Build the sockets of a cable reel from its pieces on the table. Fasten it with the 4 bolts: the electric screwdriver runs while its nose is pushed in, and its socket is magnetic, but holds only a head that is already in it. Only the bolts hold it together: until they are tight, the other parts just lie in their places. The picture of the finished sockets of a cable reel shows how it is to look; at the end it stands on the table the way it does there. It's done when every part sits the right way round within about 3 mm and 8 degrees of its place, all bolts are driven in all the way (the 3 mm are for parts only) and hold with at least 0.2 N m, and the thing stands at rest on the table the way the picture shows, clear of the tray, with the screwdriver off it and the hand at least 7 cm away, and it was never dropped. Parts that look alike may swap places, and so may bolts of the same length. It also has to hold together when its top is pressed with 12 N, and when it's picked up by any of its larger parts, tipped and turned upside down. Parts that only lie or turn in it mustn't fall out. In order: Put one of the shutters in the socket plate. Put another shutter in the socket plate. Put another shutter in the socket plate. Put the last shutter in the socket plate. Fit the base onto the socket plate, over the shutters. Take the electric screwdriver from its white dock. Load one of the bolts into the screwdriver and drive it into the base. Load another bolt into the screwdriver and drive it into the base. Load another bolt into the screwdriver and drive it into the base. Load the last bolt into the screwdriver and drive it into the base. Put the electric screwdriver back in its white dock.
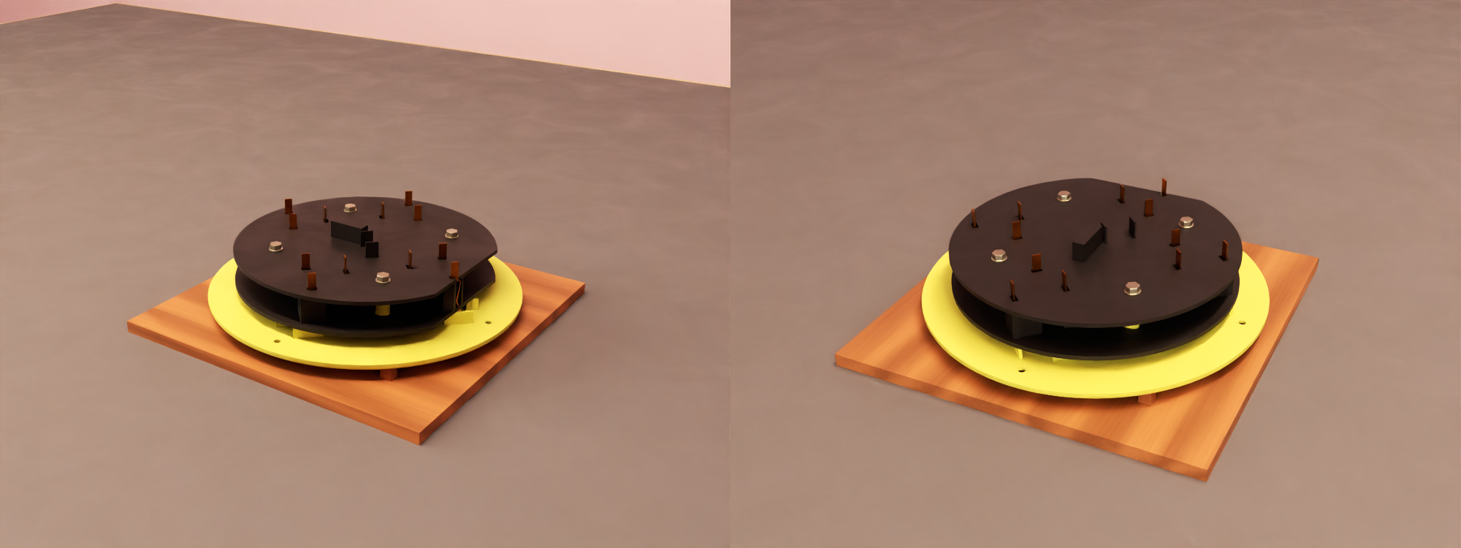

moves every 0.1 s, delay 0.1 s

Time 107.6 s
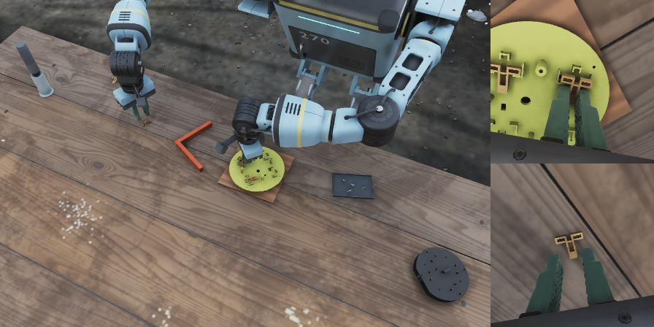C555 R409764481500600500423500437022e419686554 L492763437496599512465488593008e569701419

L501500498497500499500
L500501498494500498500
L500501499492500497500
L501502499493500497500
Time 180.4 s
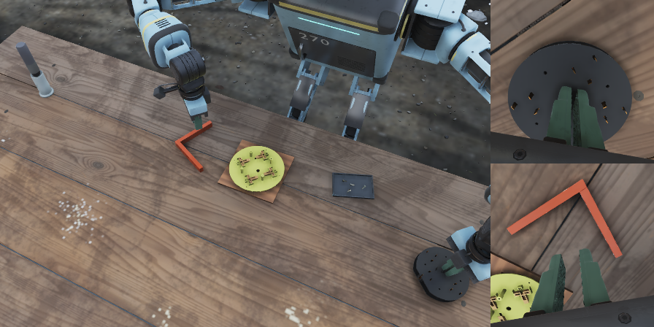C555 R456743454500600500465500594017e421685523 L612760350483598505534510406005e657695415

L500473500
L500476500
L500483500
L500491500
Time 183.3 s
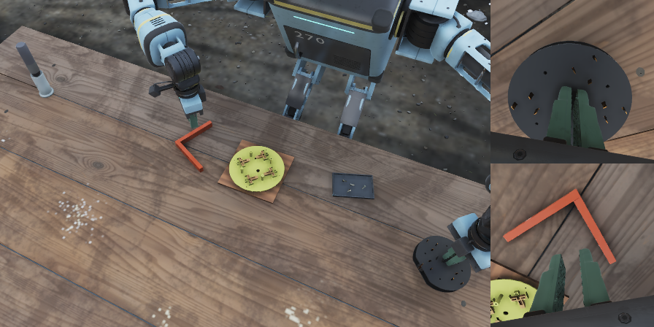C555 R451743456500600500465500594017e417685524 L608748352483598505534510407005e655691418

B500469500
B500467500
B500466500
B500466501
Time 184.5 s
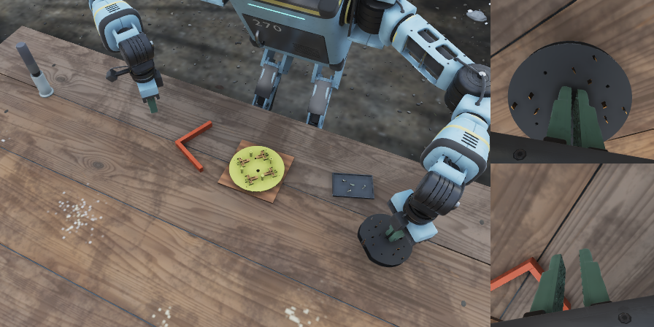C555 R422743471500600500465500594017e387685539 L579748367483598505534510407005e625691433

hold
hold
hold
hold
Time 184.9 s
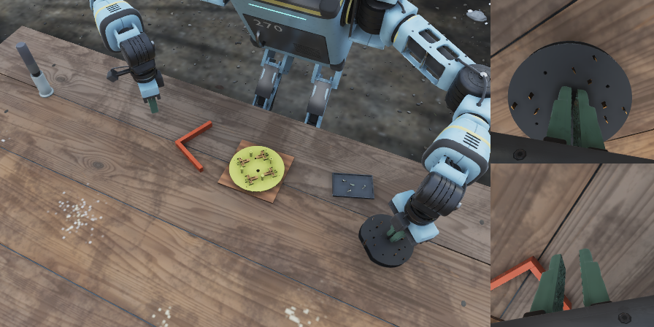C555 R422743471500600500465500594017e387685539 L579748367483598505534510407005e625691433

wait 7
L499500501500501500500
L498499502499503500500
L495499504499507500500
L492498506498510500500
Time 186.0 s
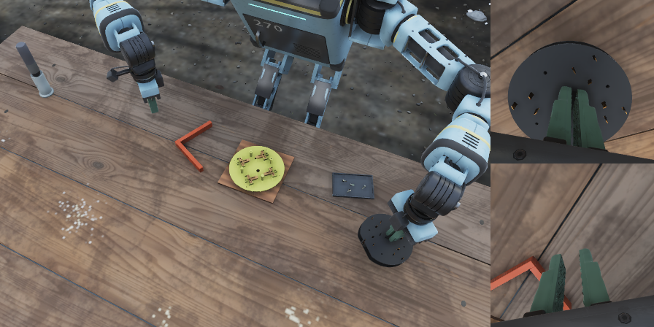C555 R422743471500600500465500594017e387685539 L579748367483598504532510406005e625691433

L489498508497513499500
L487498510497516499500
L486497511497518499500
L486497511497519499500
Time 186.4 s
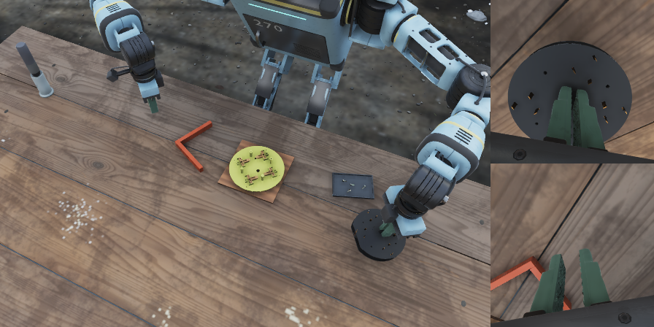C555 R422743471500600500465500594017e387685539 L574747370485599504513506401005e625691433

L486497511497518500500
L486497512497518500500
L487497511497518499500
L486497511497518499500
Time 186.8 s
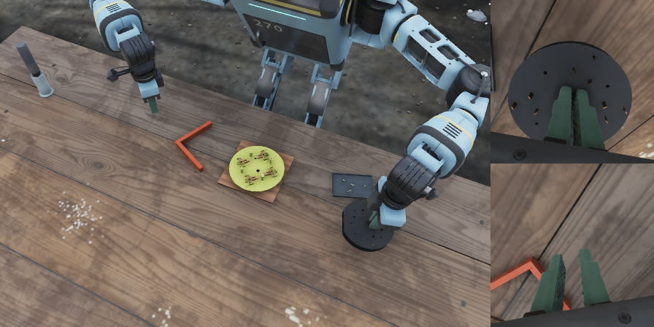C555 R422743471500600500465500594017e387685539 L568746375487599503485501401005e625691433

L486497511498519499500e497496498
L486497511498519499500
L486497511498518499500
L487497511498518499500
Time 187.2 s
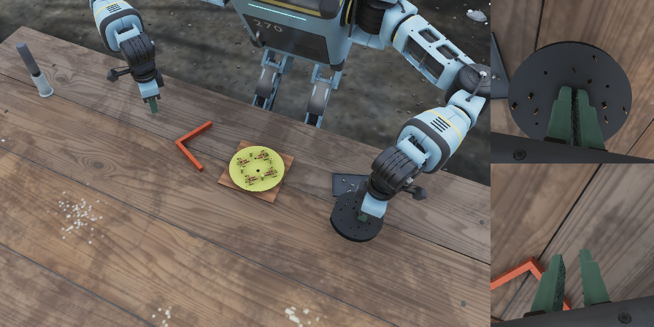C555 R422743471500600500465500594017e387685539 L562745380490599502458497409005e624690432

L487497511498518499500
L486497511498518499500
L486497511498518498500
L486496511498519498500
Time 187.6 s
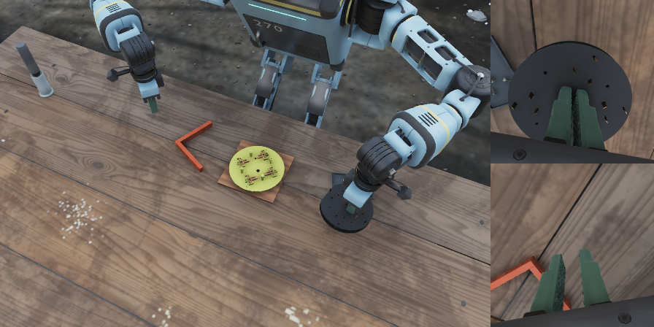C555 R422743471500600500465500594017e387685539 L556744385492600501434496425005e622690431

L486497511498519499500
L486497511498518499500
L486497511499518498500e492496496
L486497511499518498500
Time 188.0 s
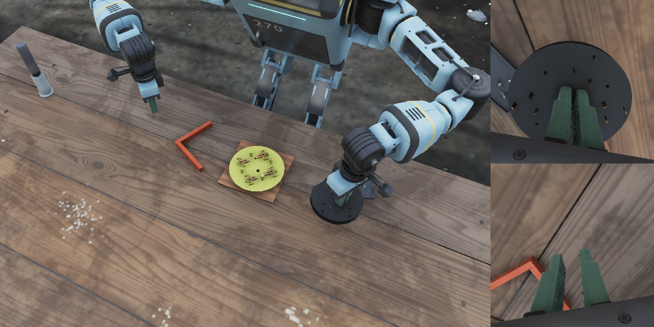C555 R422743471500600500465500594017e387685539 L550743390495600500416495446005e619690429

L485497512499518499500
L486497511499519499500
L486497511499519498500
L486497511499518498500
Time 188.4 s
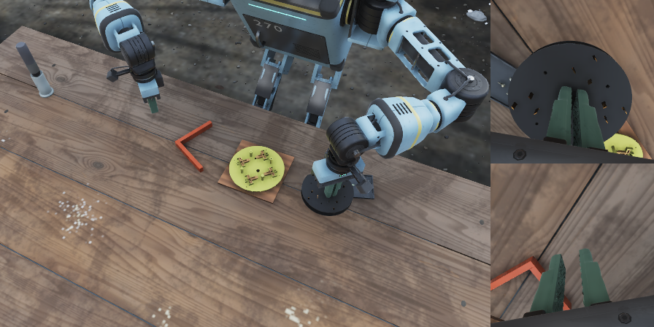C555 R422743471500600500465500594017e387685539 L543741395497600499404497473005e615689427

L486498511499518498500
L486498511499518498500
L486499512499519498500e489496496
L486500511500519498500
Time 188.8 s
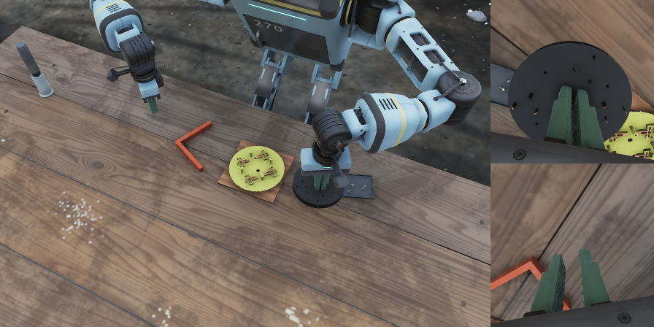C555 R422743471500600500465500594017e387685539 L537741400500600498400500500005e610689425

L486501511500518498500
L486502511500518498500
L487502511500518498500
L487502511500518498500
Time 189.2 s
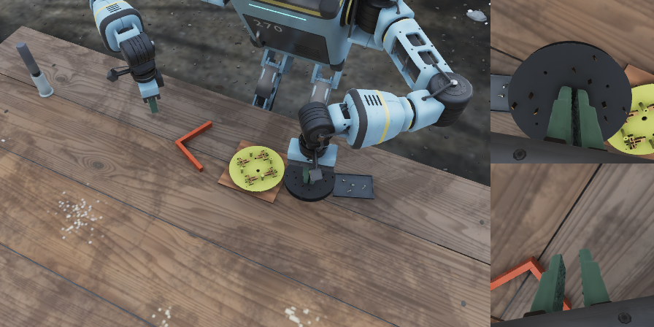C555 R422743471500600500465500594017e387685539 L531741405502600497404503529005e605689423

L486501512500519498500
L486501511500519498500
L486501511501518498500e485497497
L486502511501518497500
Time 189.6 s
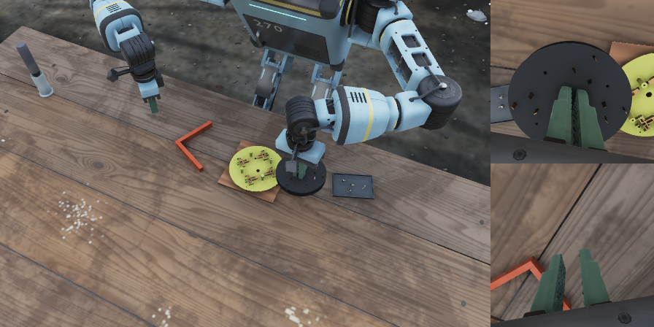C555 R422743471500600500465500594017e387685539 L525742409504600496416506555005e599689422

L486501511500518497500
L486501511501518498500
L486501511501519498500
L486502511501519498500
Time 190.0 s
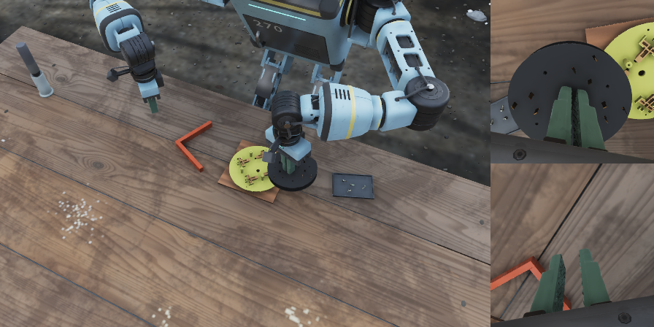C555 R422743471500600500465500594017e387685539 L519742414507600496435508575005e591688421

L486501512501518497500
L486501511501518497500
L486501511501518498500e483496500
L486501511501518498500
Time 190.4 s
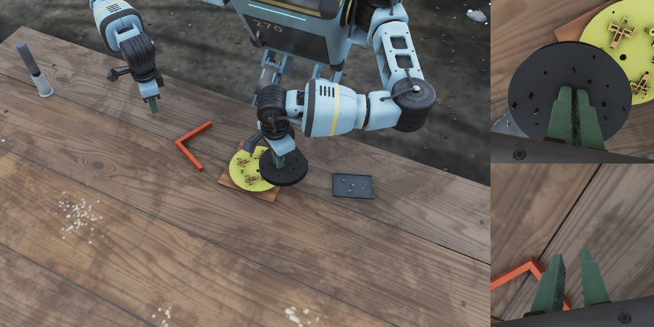C555 R422743471500600500465500594017e387685539 L513743419510599495459509591005e584689420

L486501511501518497500
L487502511502518497500
L486502511502518497500
L486502511502518497500
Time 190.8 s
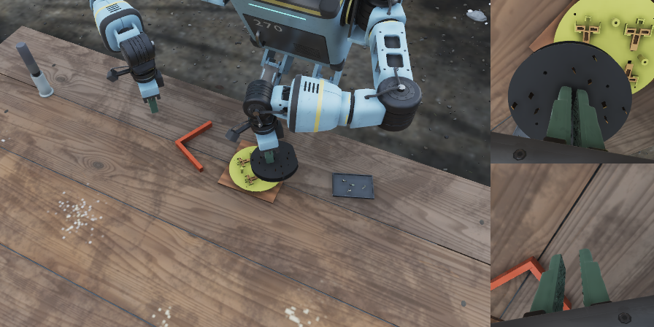C555 R422743471500600500465500594017e387685539 L506744424512599494486508599005e576688420

L486502512502518497500
L486501511502518497500
L487502511502518497500
L487502510502518497500
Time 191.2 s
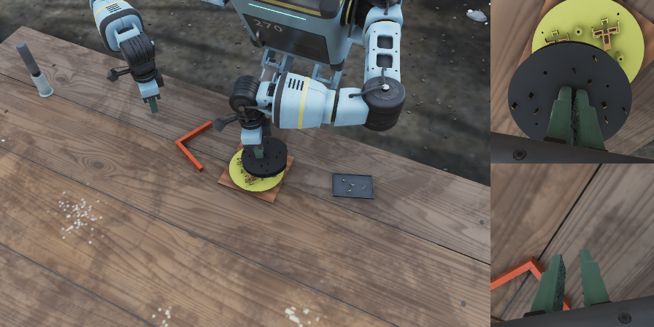C555 R422743471500600500465500594017e387685539 L500745428515599493514505599005e568689421

L488505509502515498500
L490509507502511499500e488501503
L494512505501508499500
L498512502500504499500
